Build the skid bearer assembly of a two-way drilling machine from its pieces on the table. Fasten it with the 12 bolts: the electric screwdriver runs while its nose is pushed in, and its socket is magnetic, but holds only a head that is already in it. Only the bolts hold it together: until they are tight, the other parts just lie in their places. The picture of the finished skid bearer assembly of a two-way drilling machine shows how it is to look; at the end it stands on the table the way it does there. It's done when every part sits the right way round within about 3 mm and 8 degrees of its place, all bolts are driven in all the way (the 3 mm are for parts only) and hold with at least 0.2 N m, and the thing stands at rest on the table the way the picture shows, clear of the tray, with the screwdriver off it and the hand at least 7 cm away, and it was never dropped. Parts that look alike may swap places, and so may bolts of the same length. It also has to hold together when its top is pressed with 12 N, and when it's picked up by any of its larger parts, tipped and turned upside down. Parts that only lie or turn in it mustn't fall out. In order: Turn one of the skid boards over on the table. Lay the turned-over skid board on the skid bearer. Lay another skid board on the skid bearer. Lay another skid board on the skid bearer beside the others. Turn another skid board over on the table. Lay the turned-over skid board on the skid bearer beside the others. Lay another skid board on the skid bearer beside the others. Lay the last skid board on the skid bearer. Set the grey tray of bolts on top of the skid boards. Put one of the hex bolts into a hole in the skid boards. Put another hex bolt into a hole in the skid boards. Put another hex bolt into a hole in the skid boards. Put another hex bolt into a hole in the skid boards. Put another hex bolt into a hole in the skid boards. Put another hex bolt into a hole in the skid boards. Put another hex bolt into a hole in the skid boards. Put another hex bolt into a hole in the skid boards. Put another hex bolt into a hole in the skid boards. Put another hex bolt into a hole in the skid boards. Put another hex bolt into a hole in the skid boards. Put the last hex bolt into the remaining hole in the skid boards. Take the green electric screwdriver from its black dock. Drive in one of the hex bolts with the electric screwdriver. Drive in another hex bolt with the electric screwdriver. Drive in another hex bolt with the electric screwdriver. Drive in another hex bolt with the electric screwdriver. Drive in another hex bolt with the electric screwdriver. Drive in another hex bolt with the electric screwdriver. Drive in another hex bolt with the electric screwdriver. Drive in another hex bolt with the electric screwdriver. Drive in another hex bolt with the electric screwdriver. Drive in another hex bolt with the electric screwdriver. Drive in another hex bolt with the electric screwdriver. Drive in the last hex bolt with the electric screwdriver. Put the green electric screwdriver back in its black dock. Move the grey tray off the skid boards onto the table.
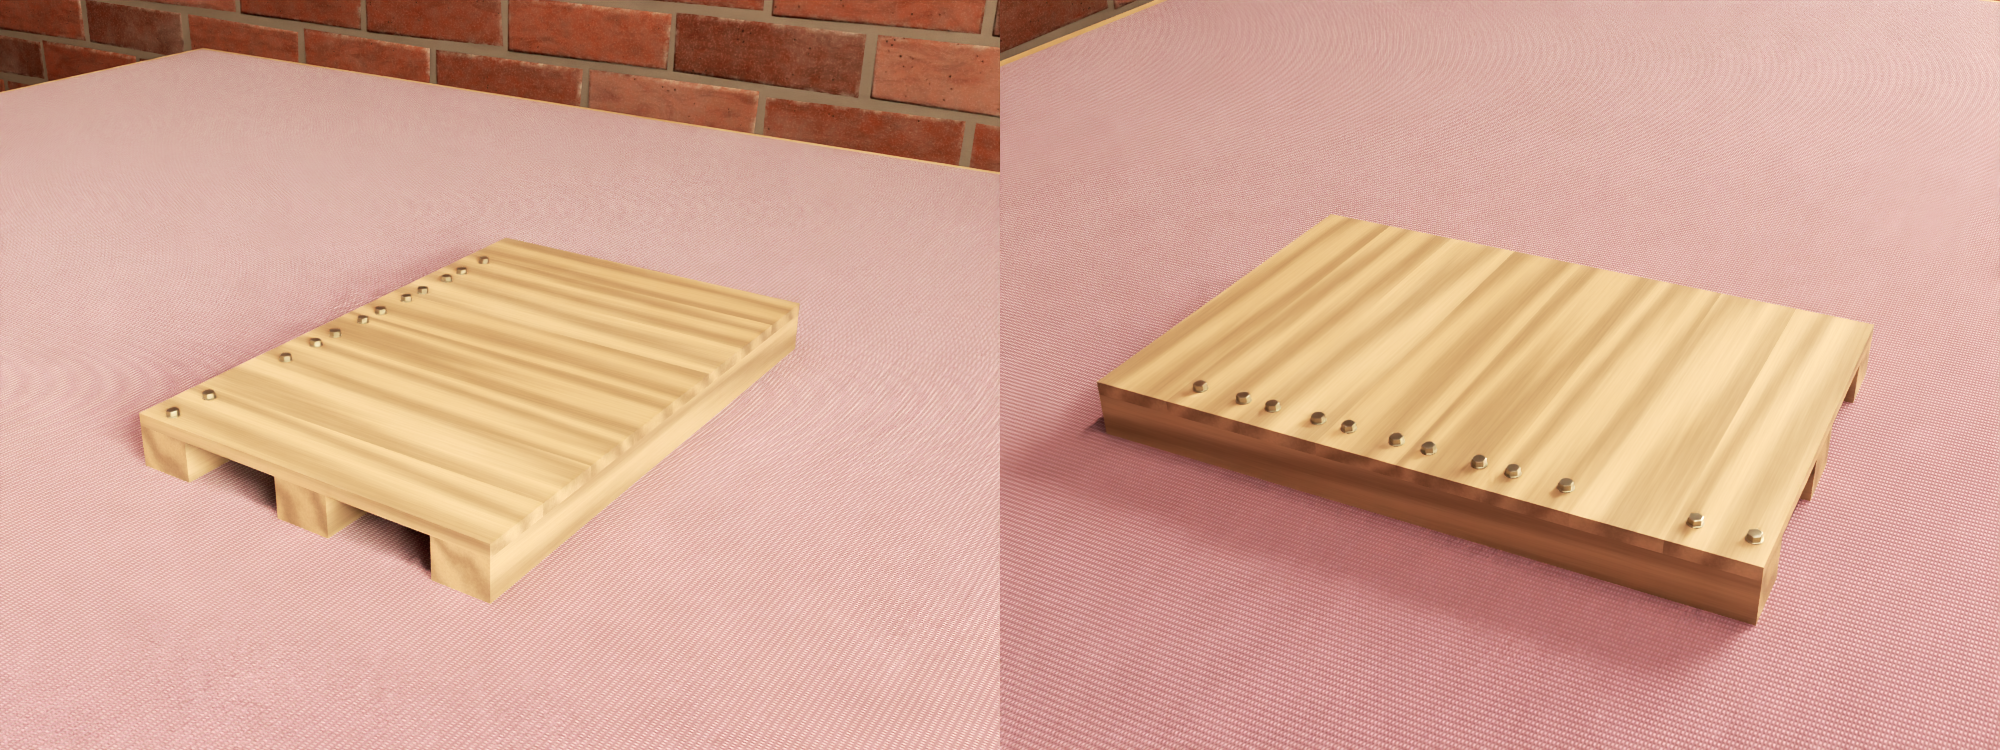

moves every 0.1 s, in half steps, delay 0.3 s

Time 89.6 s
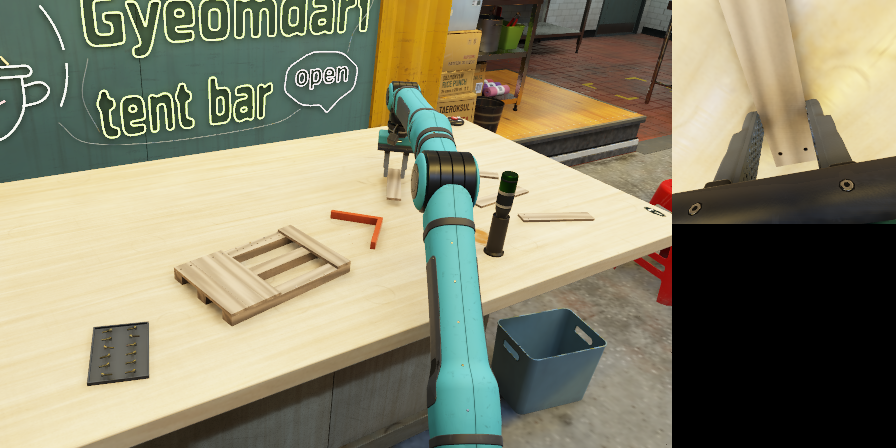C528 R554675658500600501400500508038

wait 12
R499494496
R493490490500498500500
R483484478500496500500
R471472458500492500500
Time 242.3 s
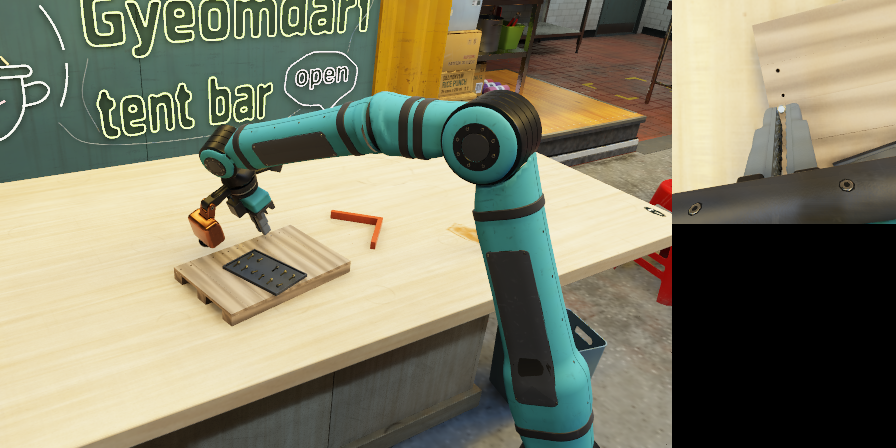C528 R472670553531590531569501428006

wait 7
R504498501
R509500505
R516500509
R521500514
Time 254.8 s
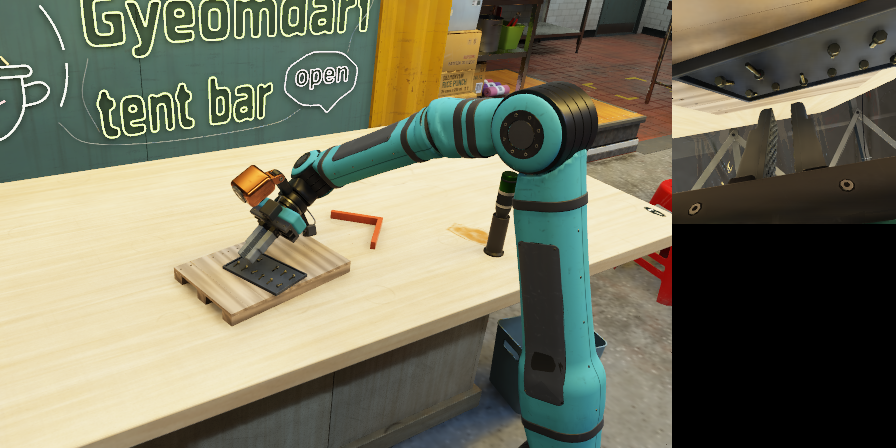C528 R465667517444557440573500431014

R502510501
R502506501
R502504501
hold
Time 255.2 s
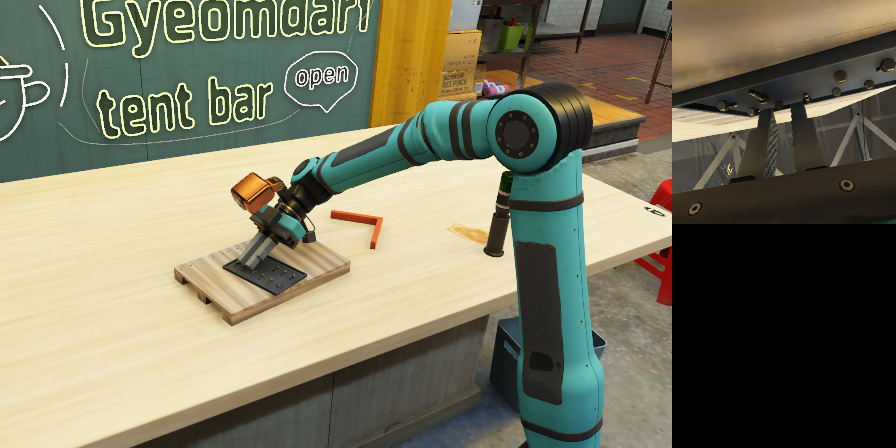C528 R465671517444557440573500431014

hold
hold
hold
hold
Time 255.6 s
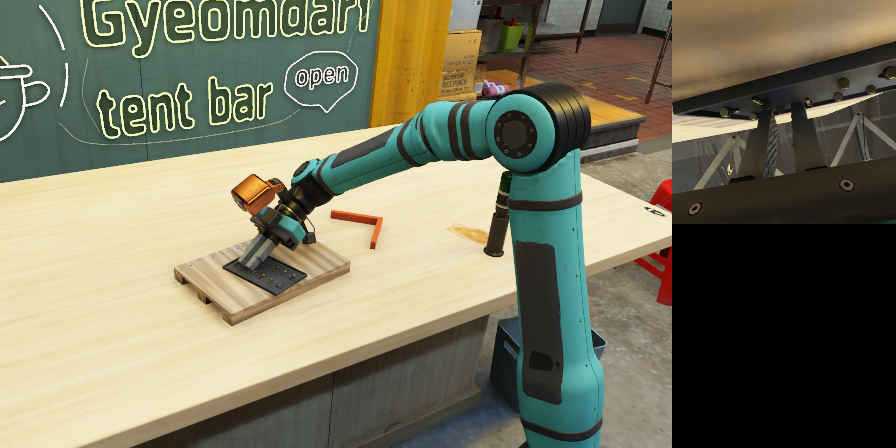C528 R465671517443557440573500431014

hold
hold
hold
R501502498500500500486
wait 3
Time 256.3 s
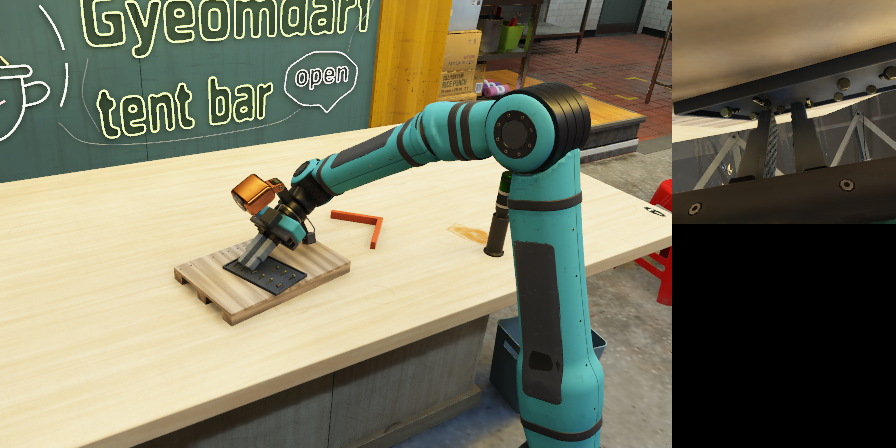C528 R465671517443557440573500431014

hold
hold
hold
hold
hold
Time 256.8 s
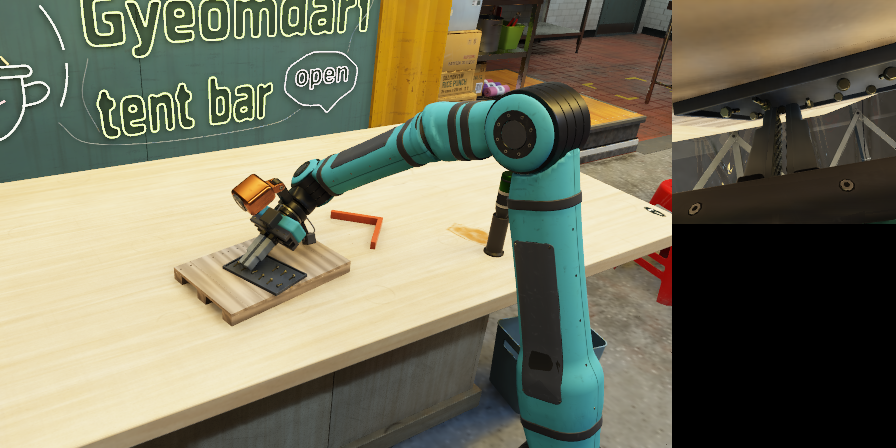C528 R465671517443556440573500431006

hold
hold
hold
hold
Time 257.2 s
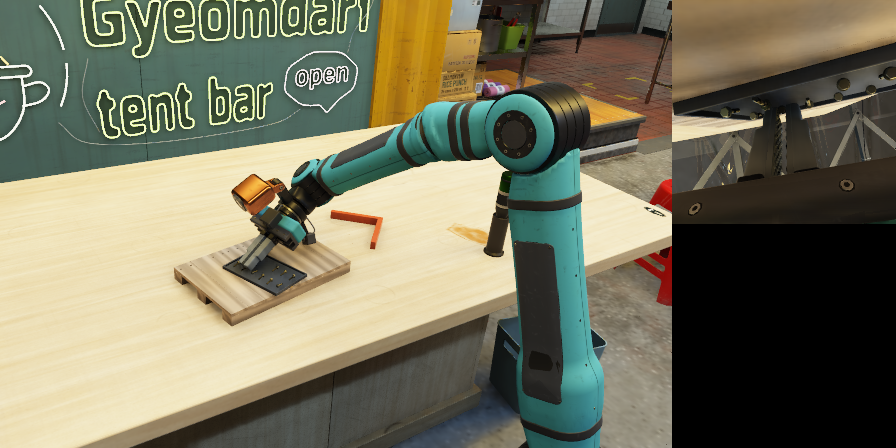C528 R465671517443556440573500431006

hold
hold
hold
R501502498502500499500
R501496498
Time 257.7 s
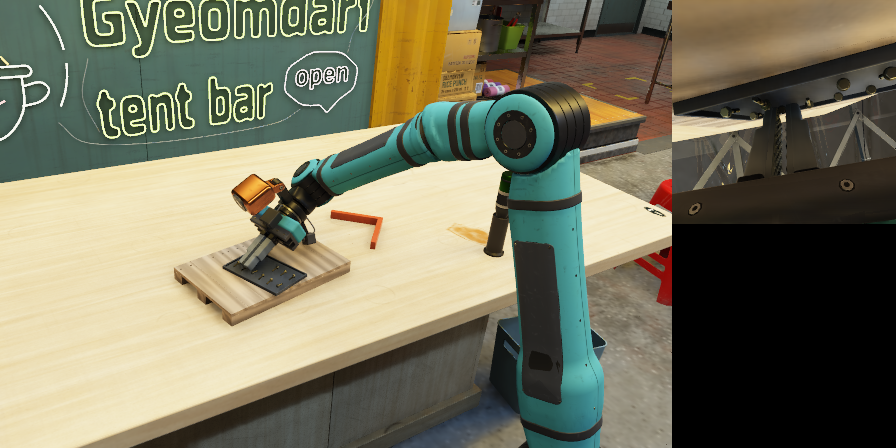C528 R465671517443556440573500431006

R500490500505500497500
R502478509511500491500
R506466521520500481500
R513464541535502466500
R517470557547502453500
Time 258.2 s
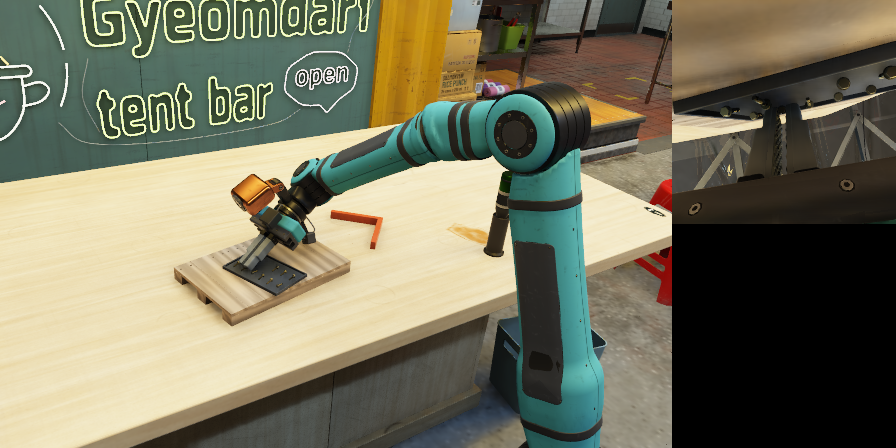C528 R465671517444558441573500431006

R518480572558504444500
R521488579564504440500
R520490581567504436500
R519490583567504436500
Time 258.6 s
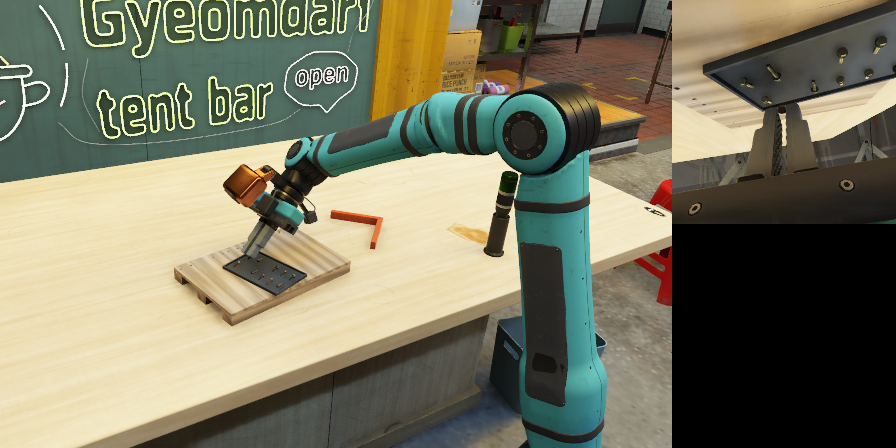C528 R467666524457577454572500431006

R515492584567504434500
R515500584567504434500
R515506577562502437500
R518512568556502444500
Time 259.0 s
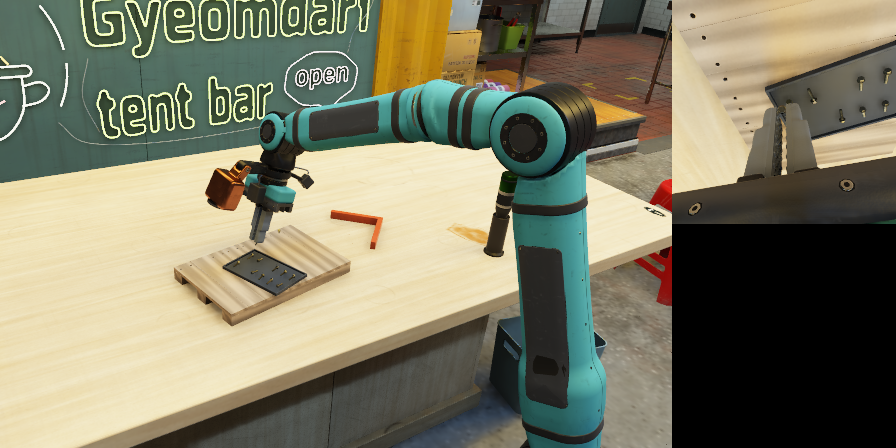C528 R470665539492599492570500429006

R516516553544502457500
R510518536532502470500
R507516519518500482500
R504512507
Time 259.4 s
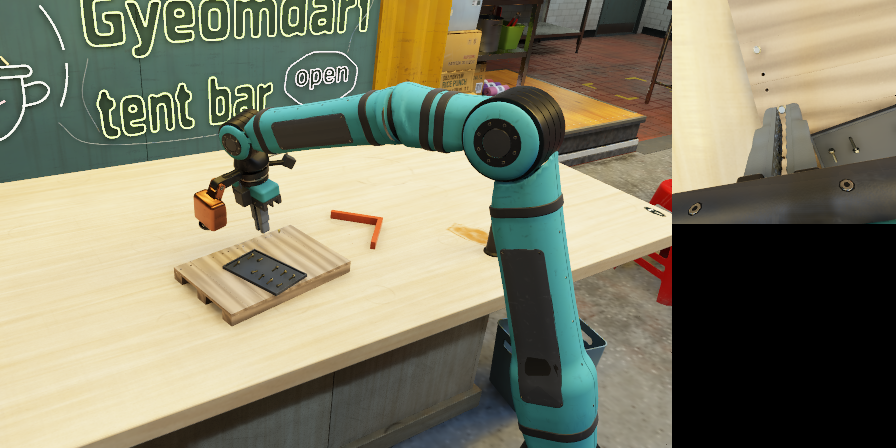C528 R472666550521596521569500428006

R503508503
hold
hold
hold
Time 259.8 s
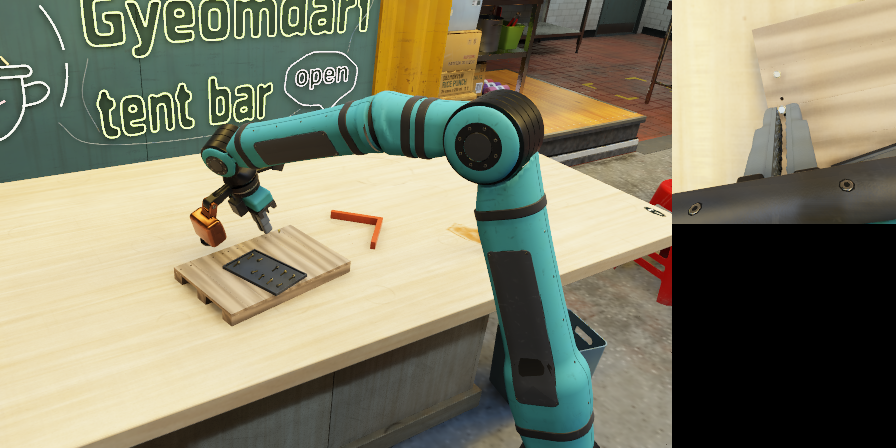C528 R472669553531590531569501428006

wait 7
R504498501
R505500504
R508500507
R512502510
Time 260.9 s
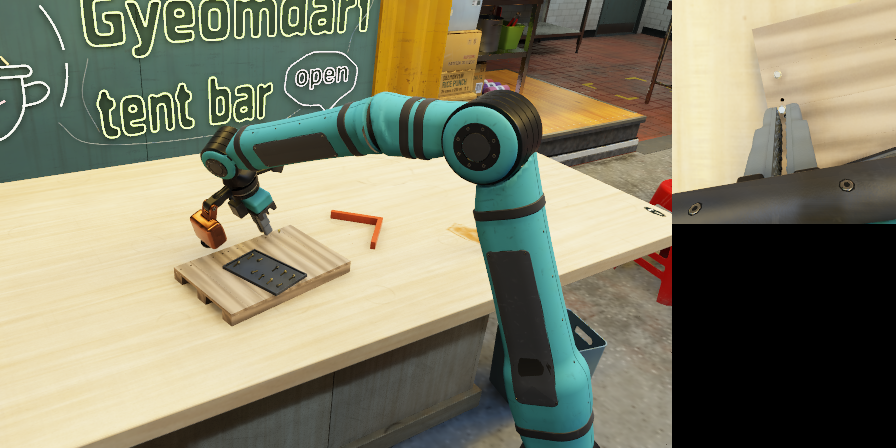C528 R472669553531590531569501428006

R510502507
R509504505
R504504501
R502504499
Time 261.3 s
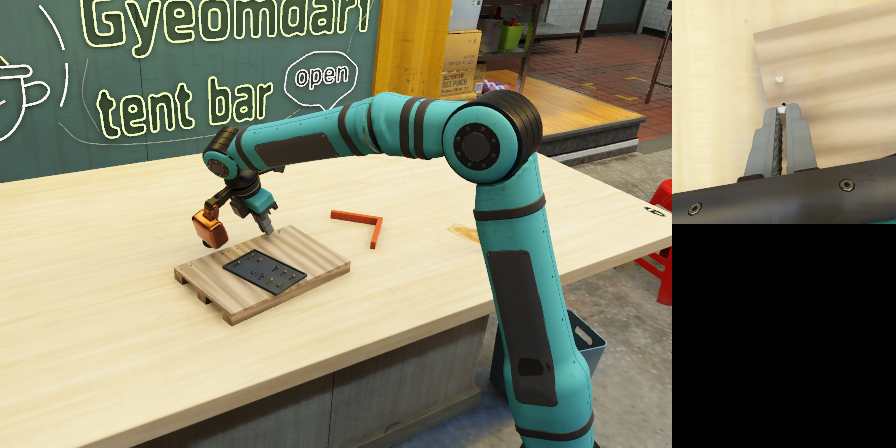C528 R474670555531590531569501428006

hold
R502502499
R502502501
hold
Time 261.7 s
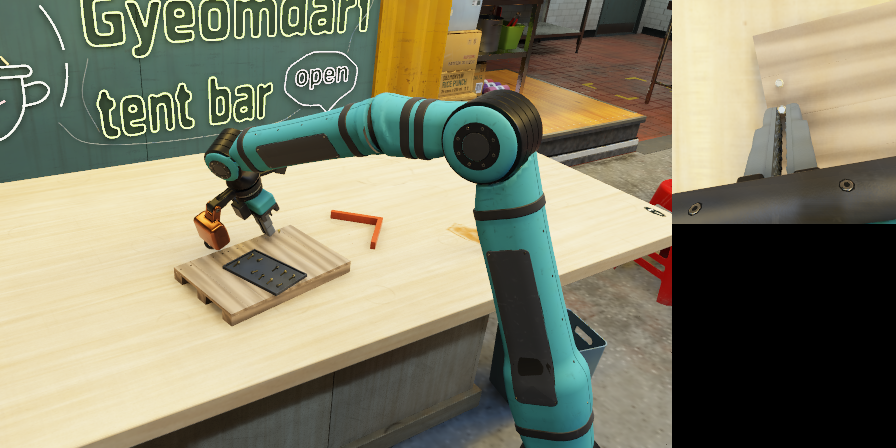C528 R474671555531590531569501428006

R502500501
R501500498
R502500499
R502502499
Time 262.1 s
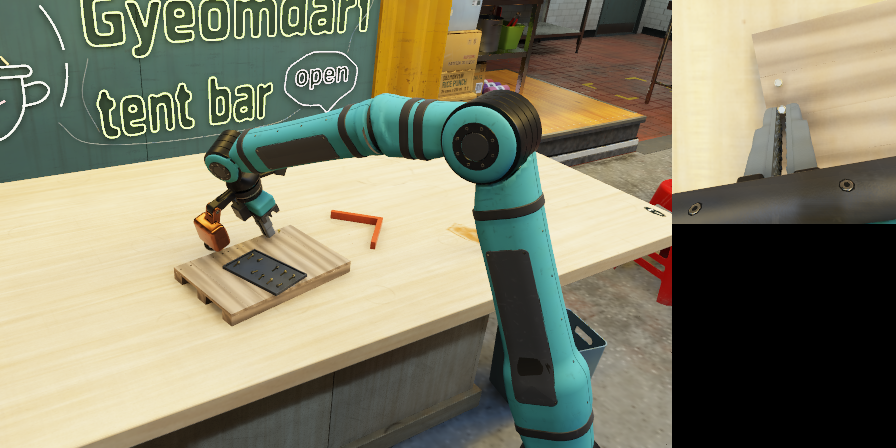C528 R474672555531590531569500428006

hold
R502500501
R502500501
hold
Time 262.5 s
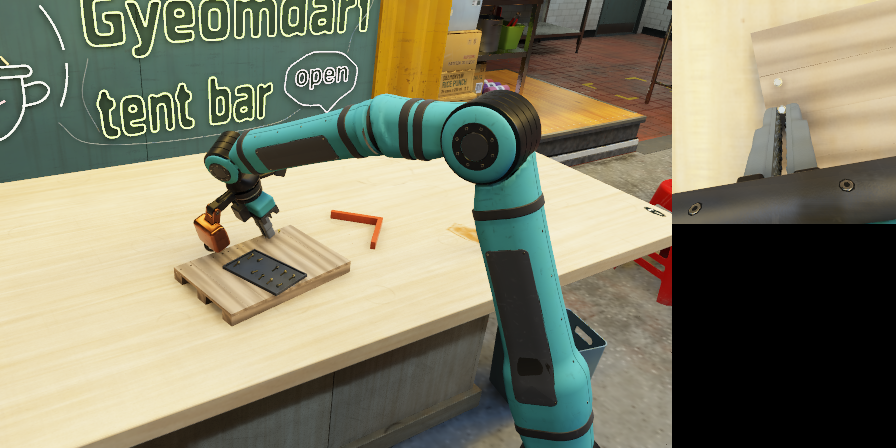C528 R474673555531590531569500428006

hold
hold
hold
hold
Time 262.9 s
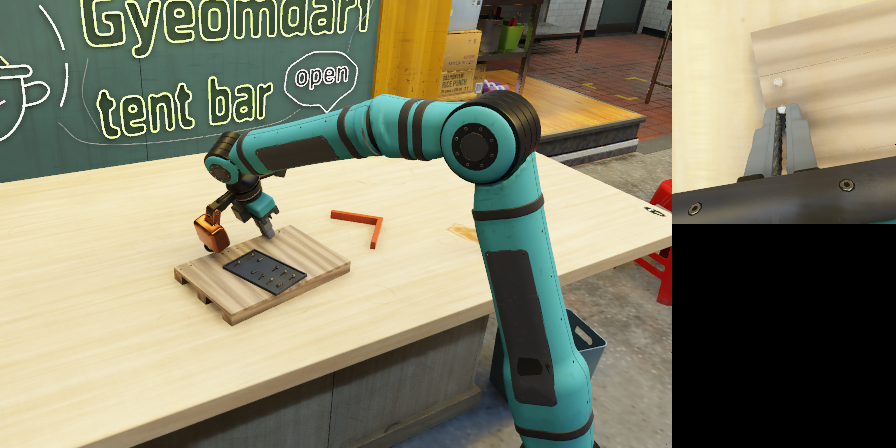C528 R474673555531590531569500428006

hold
hold
R502498501500500500514
R502498501500500500508
R502498499
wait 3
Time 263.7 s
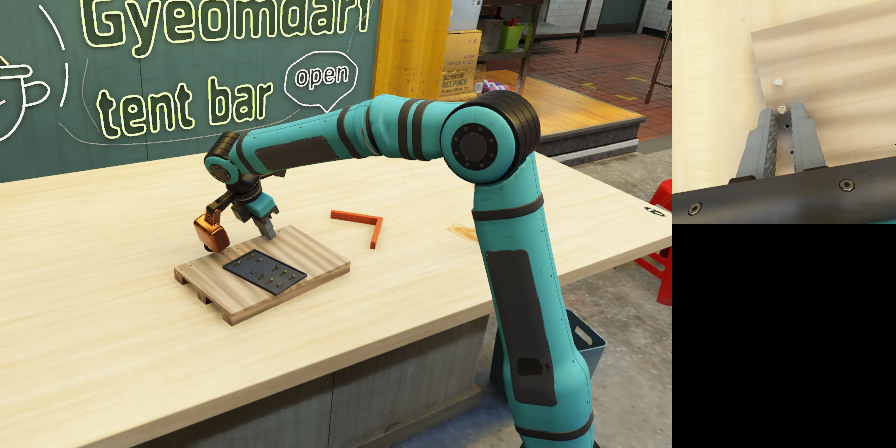C528 R474673555531590531569500428014

hold
hold
hold
hold
hold
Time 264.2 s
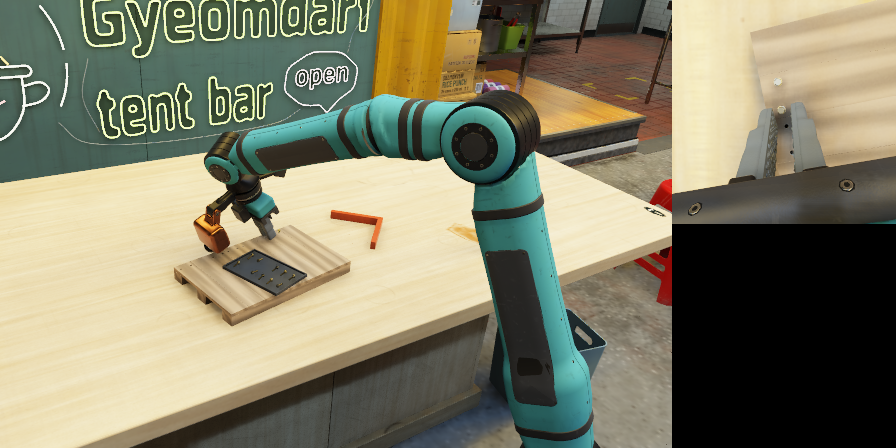C528 R474673555531590531569500428014

hold
hold
hold
hold
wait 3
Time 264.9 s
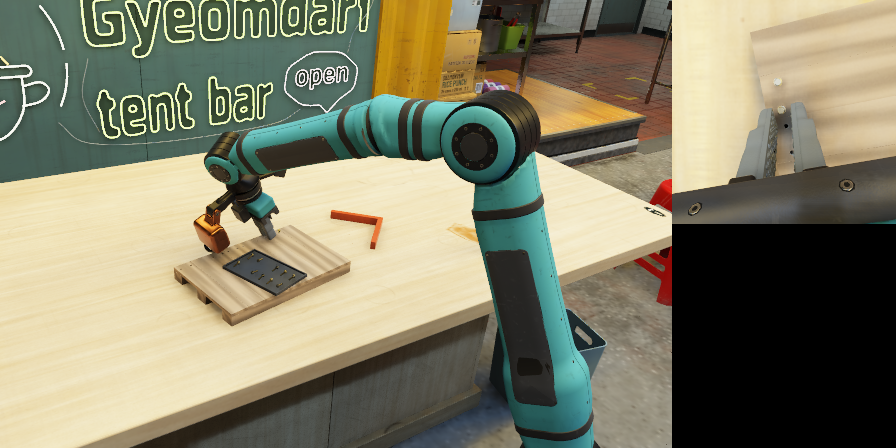C528 R474673555531590531569500428014

hold
hold
hold
hold
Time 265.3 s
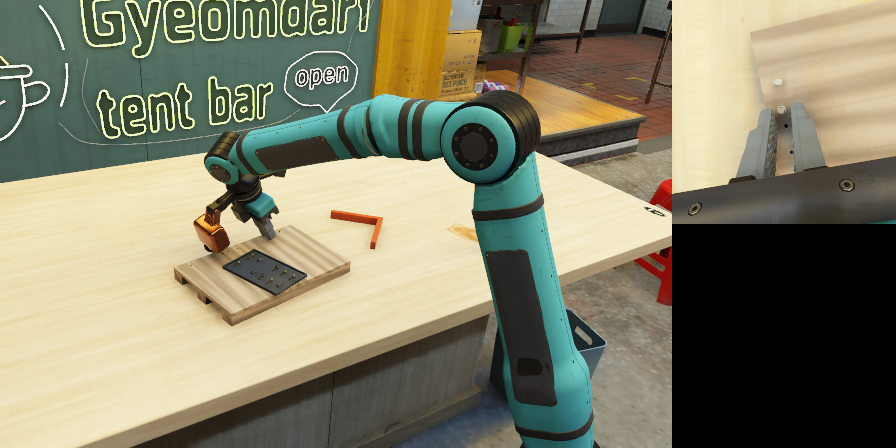C528 R474673555531590531569500428014

hold
R502494499
R502488499
R500478500
R501470498499500502500
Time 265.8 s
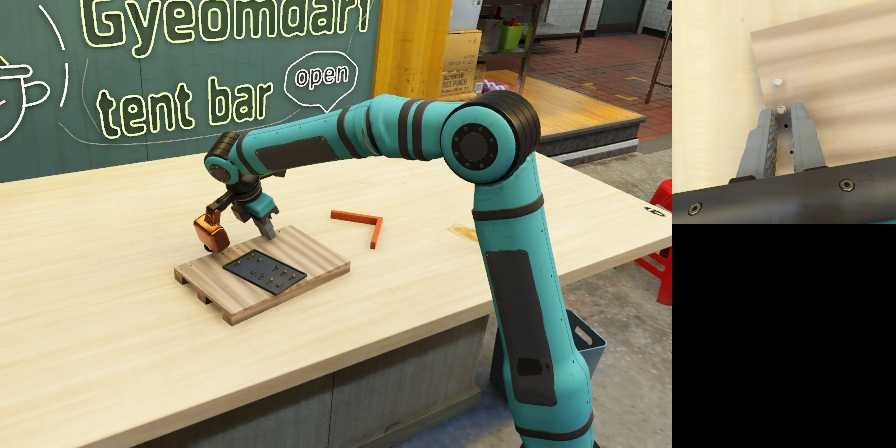C528 R474673555531590531569500428014

R504462493494500507500
R508458481487500515500
R515458463473498528500
R519462441461494541500
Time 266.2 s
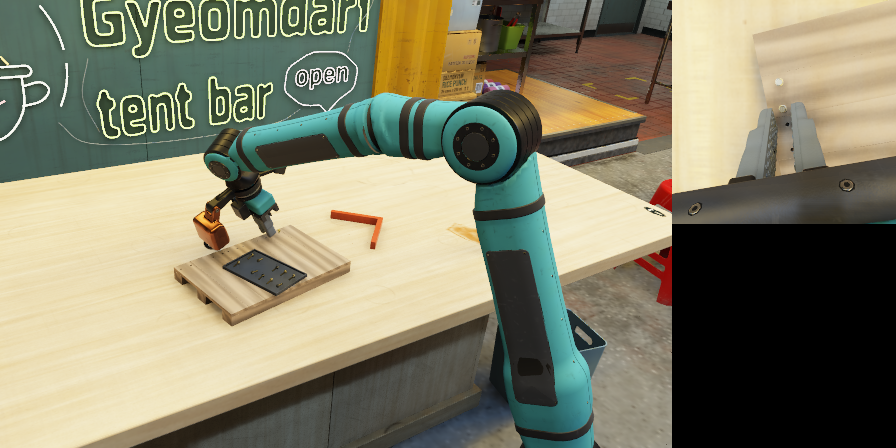C528 R474670554531590530569501428014

R525468424449492552500
R527474416441492558500
R526482412436492560500
R524488413434492562500
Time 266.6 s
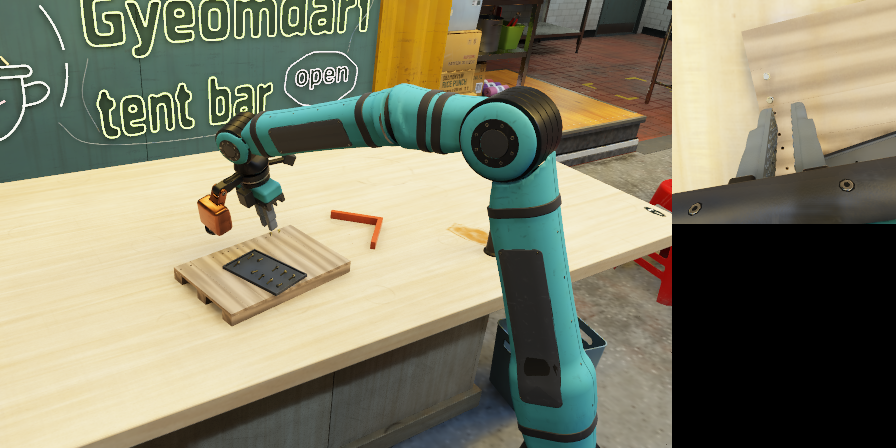C528 R476664548516597516571500429014

R522492411431492563500
R520494412432492561500
R521500414432494559500
R522506419436494556500
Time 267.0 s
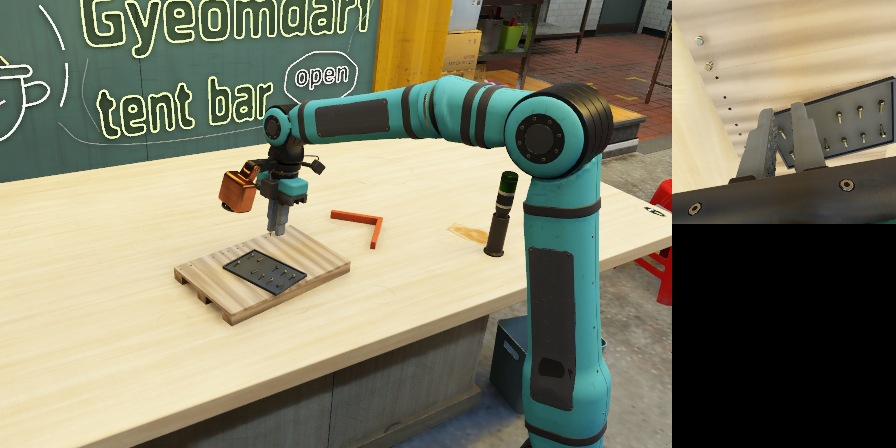C528 R480661532479595477574500433014

R520514433444494548500
R515518448456494537500
R510518467472496525500
R506514481484498512500
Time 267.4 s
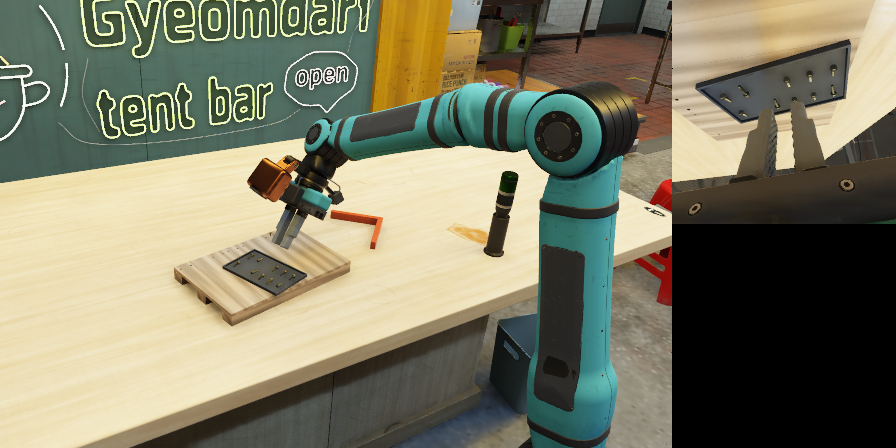C528 R483662520456574448577500436014

R503508490
hold
hold
hold
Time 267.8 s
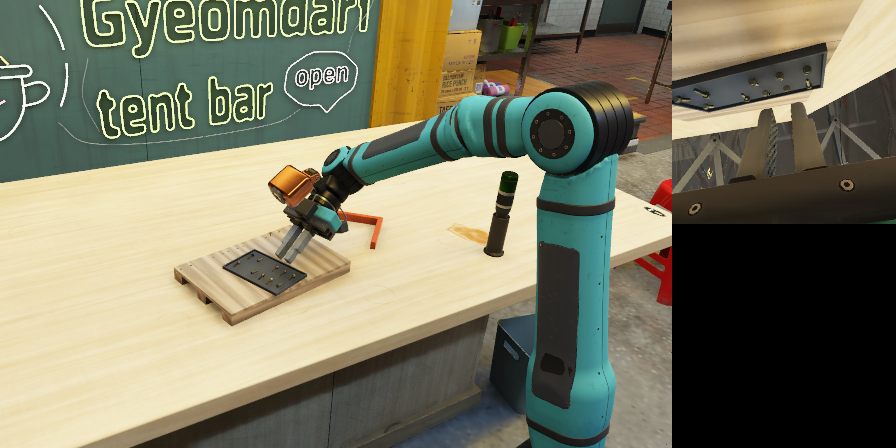C528 R485665515448558437578501437014

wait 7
R502502499
R502508499
R502516499
R501522498
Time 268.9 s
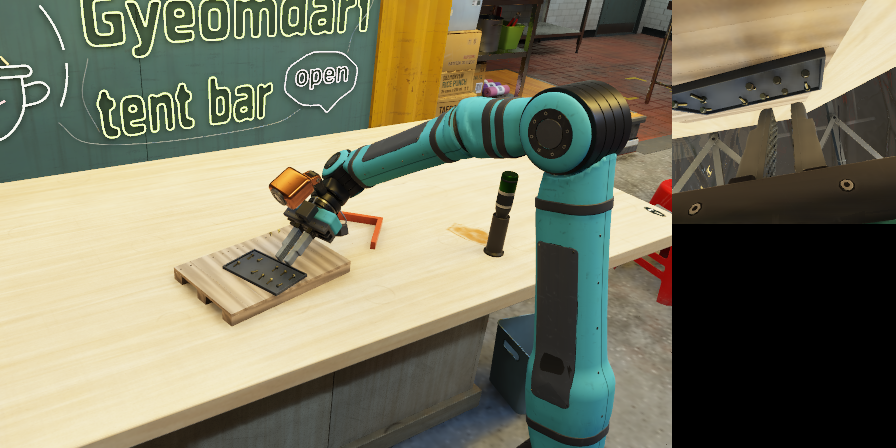C528 R485665515449557436578500437014

R500524500
R502520501
R504514501
R504510499
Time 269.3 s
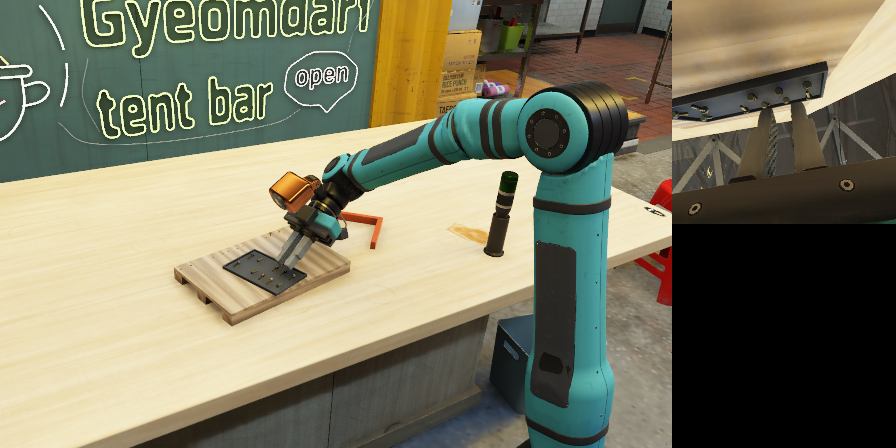C528 R485669515449557436578500437014

hold
R502502501
R502500501
hold
